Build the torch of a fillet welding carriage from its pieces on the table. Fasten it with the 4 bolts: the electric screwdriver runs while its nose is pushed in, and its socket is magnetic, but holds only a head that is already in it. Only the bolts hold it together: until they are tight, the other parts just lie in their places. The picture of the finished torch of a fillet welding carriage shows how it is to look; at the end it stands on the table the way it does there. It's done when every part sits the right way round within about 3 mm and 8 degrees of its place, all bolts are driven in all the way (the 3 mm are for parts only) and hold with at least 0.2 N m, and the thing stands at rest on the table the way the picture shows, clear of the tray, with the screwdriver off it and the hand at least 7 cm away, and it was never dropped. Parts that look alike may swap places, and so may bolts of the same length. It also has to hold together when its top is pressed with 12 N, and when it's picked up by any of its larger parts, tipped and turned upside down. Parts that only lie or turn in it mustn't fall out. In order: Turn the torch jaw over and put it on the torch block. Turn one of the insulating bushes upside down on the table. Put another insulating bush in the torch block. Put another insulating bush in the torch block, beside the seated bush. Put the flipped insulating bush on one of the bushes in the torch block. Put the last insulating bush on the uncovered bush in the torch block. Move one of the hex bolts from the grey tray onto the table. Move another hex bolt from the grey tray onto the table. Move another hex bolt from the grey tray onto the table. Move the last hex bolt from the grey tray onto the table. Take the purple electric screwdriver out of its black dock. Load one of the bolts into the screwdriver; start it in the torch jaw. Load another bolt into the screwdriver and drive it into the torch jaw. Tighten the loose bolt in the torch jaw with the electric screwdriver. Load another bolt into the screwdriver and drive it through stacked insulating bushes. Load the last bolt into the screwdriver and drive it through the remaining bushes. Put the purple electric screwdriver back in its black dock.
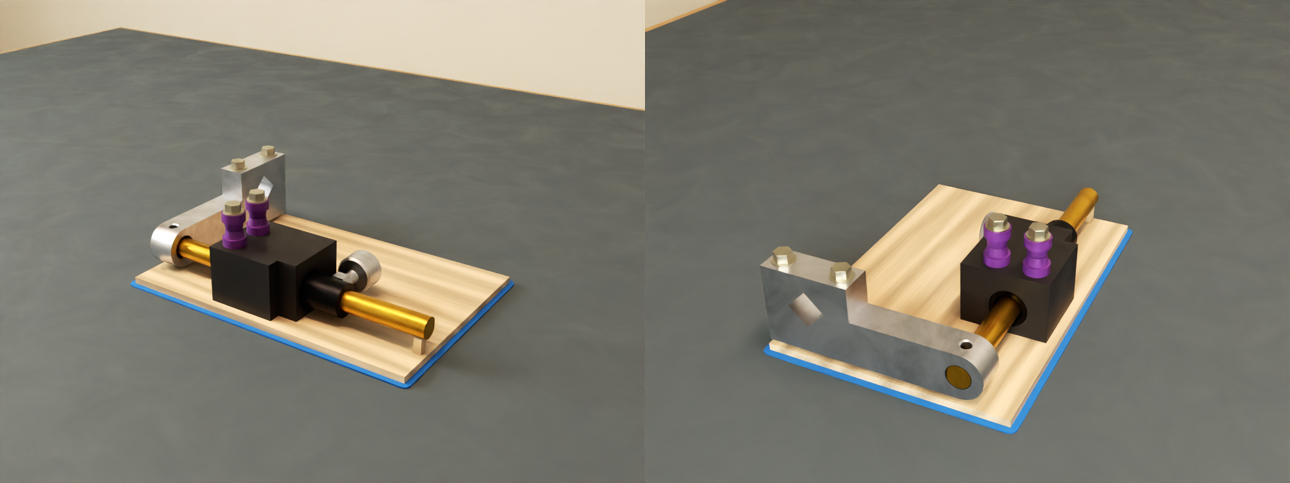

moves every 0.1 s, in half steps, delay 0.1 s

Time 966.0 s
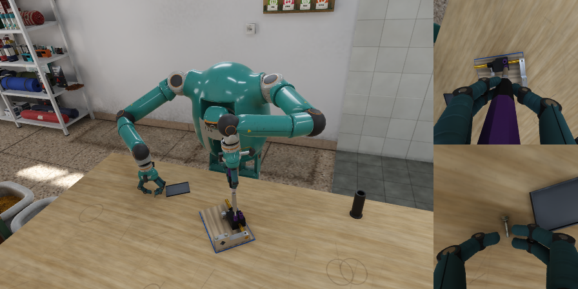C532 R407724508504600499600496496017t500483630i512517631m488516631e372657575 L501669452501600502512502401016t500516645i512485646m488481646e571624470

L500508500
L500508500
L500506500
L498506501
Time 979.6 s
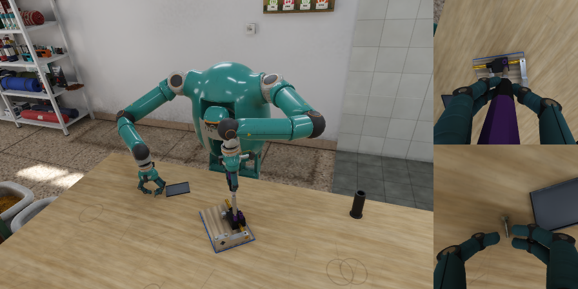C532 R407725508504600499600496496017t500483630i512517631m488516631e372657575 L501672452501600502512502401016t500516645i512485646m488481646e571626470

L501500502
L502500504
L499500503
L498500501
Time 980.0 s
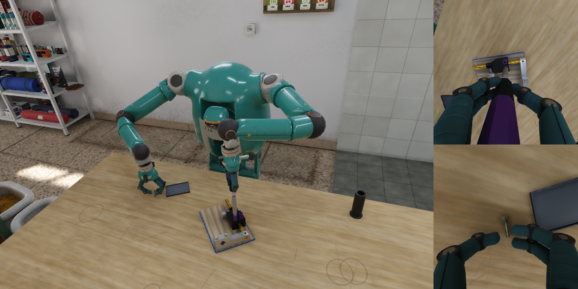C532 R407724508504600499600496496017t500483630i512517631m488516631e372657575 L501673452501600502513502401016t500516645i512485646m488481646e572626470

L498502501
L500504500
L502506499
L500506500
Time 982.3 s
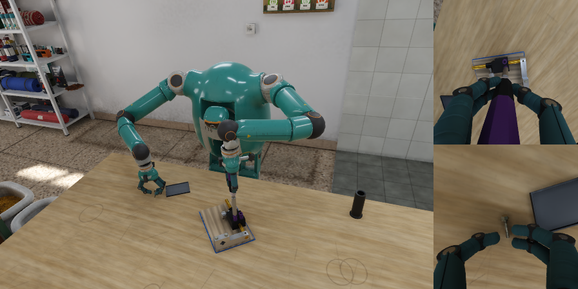C532 R407724508504600499600496496017t500483630i512517631m488516631e372657575 L501674452501600502513502401016t500516645i512485646m488481646e571627470

hold
L503508501
hold
L500510500
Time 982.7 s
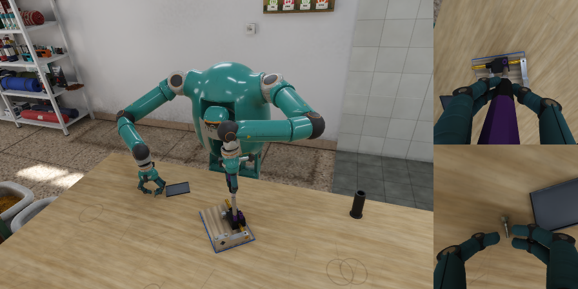C532 R407725509504600499600496496017t500483630i512517631m488516631e372657575 L501674452501600502512502401016t500516645i512485646m488481646e571627470

L500510500
hold
hold
L502510499
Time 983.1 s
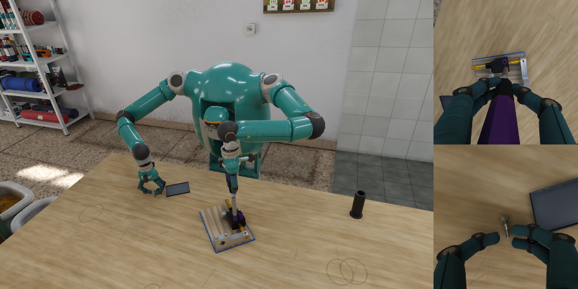C532 R407725509504600499600496496017t500483630i512517631m488516631e372657575 L501675452501600502513502401016t500516644i512485646m488481646e571627470

hold
hold
L500510500
hold
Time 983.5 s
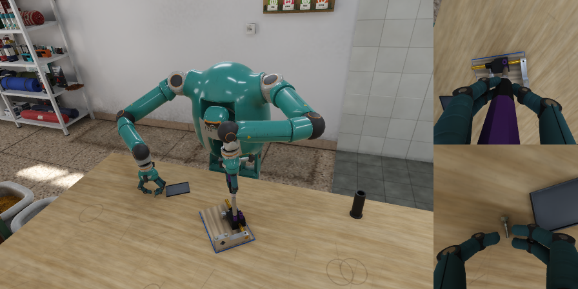C532 R407725509504600499600496496017t500483630i512517631m488516631e372657575 L501675452501600502512502401016t500516644i512485646m488481646e571628470

hold
hold
L501510502
hold
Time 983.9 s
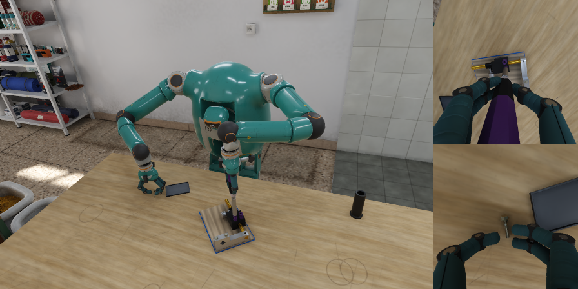C532 R407724508504600499600496496017t500483630i512517631m488516631e372657575 L501675452501600502513502401016t500516644i512485646m488481646e571628470

L502510499
hold
L500510500
L500510500
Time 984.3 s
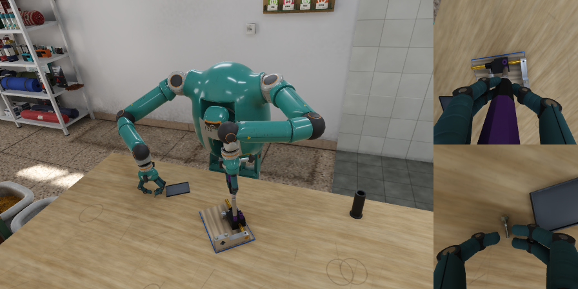C532 R407724509504600499600496496017t500483630i512517631m488516631e372657575 L501675452501600502512502401016t500516644i512485646m488481646e572628470

hold
hold
L500510500
hold
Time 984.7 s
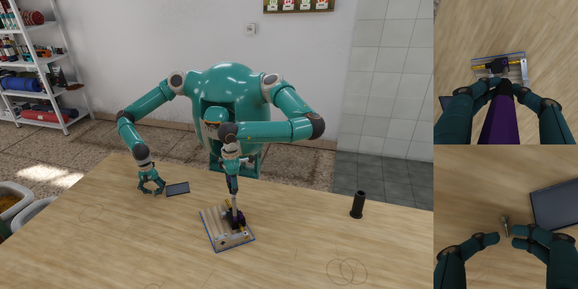C532 R407724508504600499600496496017t500483630i512517631m488516631e372657575 L501676452501600502513502401016t500516644i512485646m488481646e571628470

L500510500
hold
L501510502
hold
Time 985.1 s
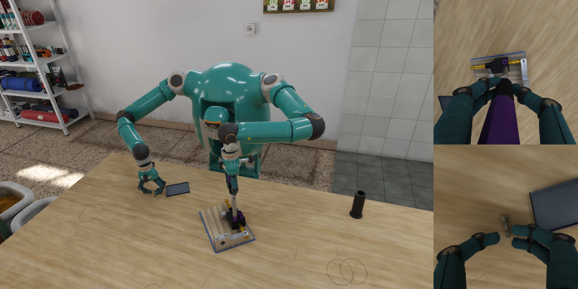C532 R407724508504600499600496496017t500483630i512517631m488516631e372657575 L501676452501600502513502401016t500516645i512484646m488481646e571628470

hold
hold
Le491554504
hold
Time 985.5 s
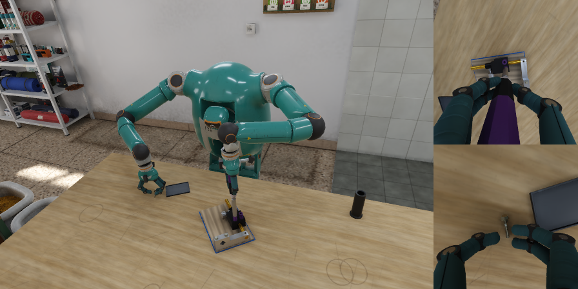C532 R407724508504600499600496496017t500483630i512517631m488516631e372657575 L501676452501600502513502401016t500516645i512485646m488481646e572628470

hold
hold
hold
hold
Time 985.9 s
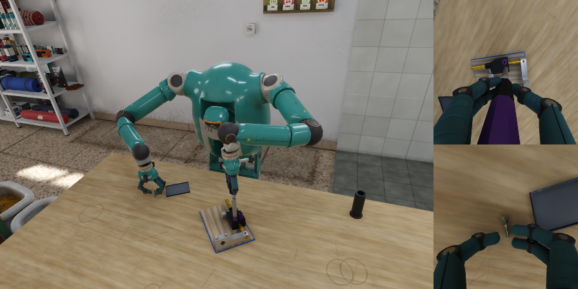C532 R407724508504600499600496496017t500483630i512517631m488516631e372657575 L501676452501600502513501401016t500516645i512485646m488481646e570634471

hold
hold
hold
hold
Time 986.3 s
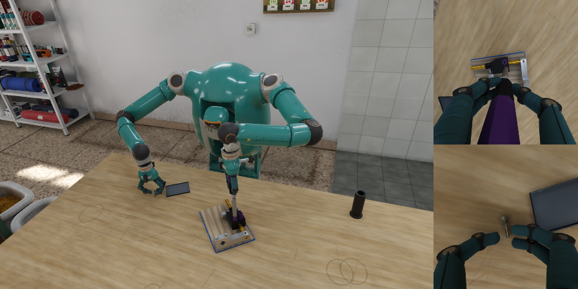C532 R407724508504600499600496496017t500483630i512517631m488516631e372657575 L501676452501600502513502401016t500516645i512485646m488481646e570634471

hold
hold
hold
hold
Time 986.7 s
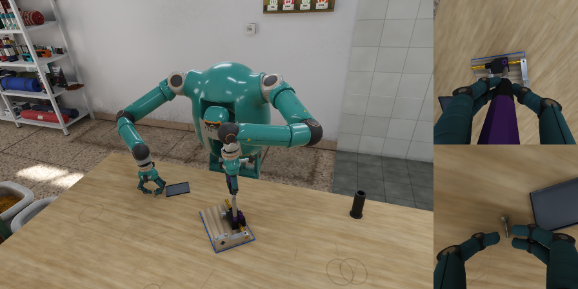C532 R407724508504600499600496496017t500483630i512517631m488516631e372657575 L501676452501600502513502401016t500516645i512485646m488481646e570634471

hold
hold
hold
hold
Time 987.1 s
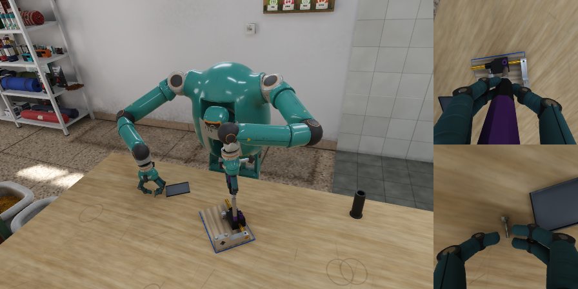C532 R407724508504600499600496496017t500483630i512517631m488516631e372657575 L501676452501600502513502401016t500516645i512485646m488481646e570634471

hold
hold
hold
hold
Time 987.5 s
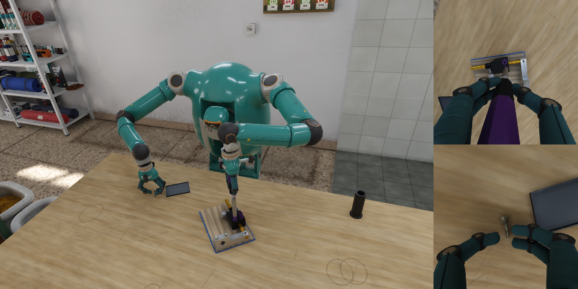C532 R407724508504600499600496496017t500483630i512517631m488516631e372657575 L501676452501600502513501401016t500516645i512485646m488481646e570634471

hold
hold
hold
hold
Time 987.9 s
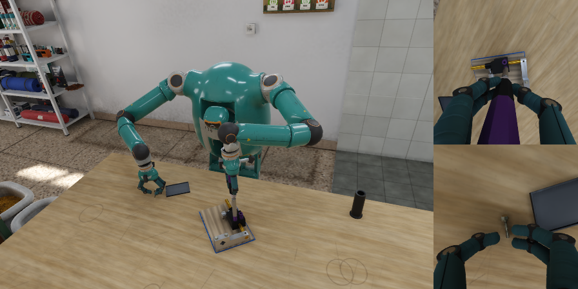C532 R407724508504600499600496496017t500483630i512517631m488516631e372657575 L501676452501600502513501401016t500516645i512485646m488481646e570634471

hold
hold
hold
hold
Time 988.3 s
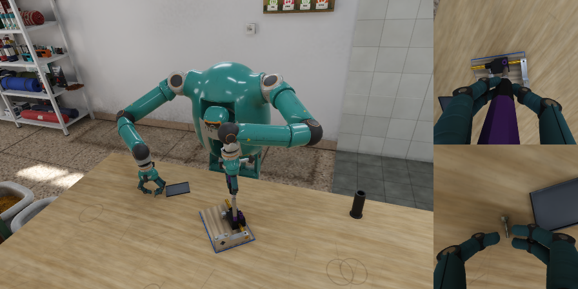C532 R407724508504600499600496496017t500483630i512517631m488516631e372657575 L501676452501600502513501401016t500516645i512485646m488481646e570634471

hold
hold
hold
hold
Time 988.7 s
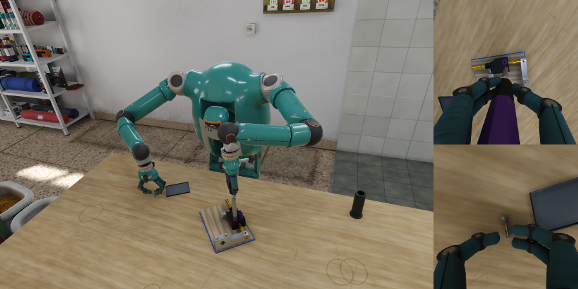C532 R407724508504600499600496496017t500483630i512517631m488516631e372657575 L501676452501600502513501401016t500516645i512485646m488481646e570634471

hold
hold
hold
hold
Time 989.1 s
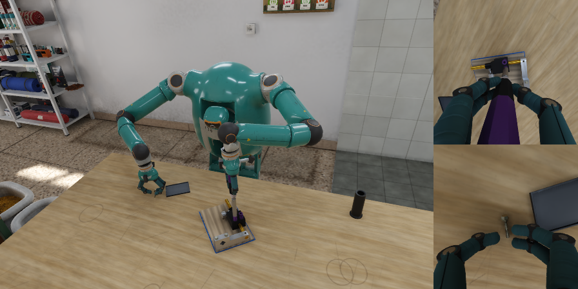C532 R407724508504600499600496496017t500483630i512517631m488516631e372657575 L501676452501600502513501401016t500516645i512485646m488481646e570634471

hold
hold
hold
hold
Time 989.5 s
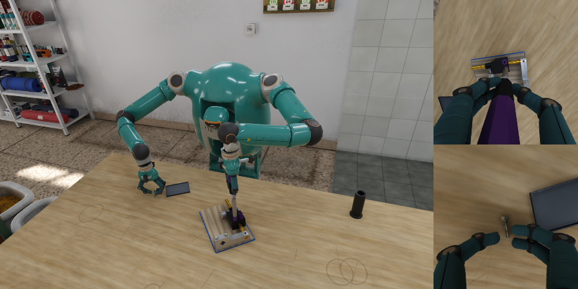C532 R407724508504600499600496496017t500483630i512517631m488516631e372657575 L501676452501600502513501401016t500516645i512485646m488481646e570634471

hold
L500506500
L500504500e504488500
L500500500
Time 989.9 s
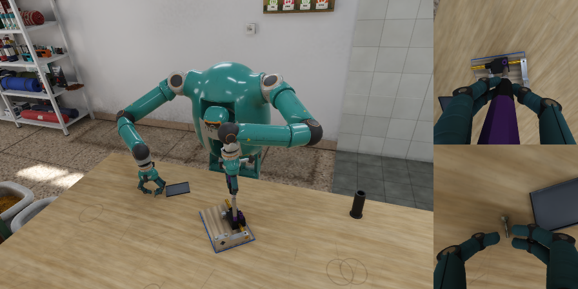C532 R407724508504600499600496496017t500483630i512517631m488516631e372657575 L501676452501600502513502401016t500516645i512485646m488481646e570634471

L500494500e504480498
L500490500
L500482500e504476498
L500476500
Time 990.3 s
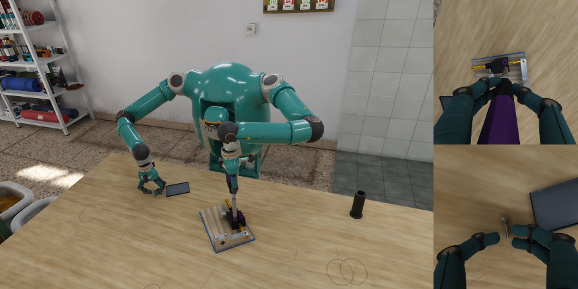C532 R407725508504600499600496496017t500483630i512517631m488516631e372657575 L501674452501600502512502401016t500516645i512485646m488481646e571629470

L501478502e500474500
L498484501
L498484501
L500492500
